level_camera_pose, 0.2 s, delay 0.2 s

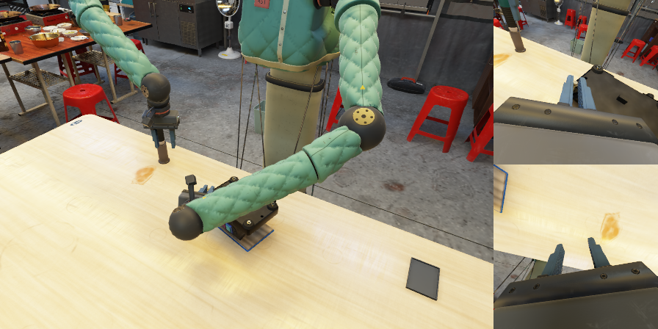R -273 615 933, 0 100 0, -100 0 0, 46. L -108 660 749, 15 30 94, 98 5 -18, 11. Camera 797, 1 60 80, 100 -2 0
R432654483500600500400500500046 L473665437515530594598505482011

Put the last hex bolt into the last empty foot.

L473666437515530594598505482000
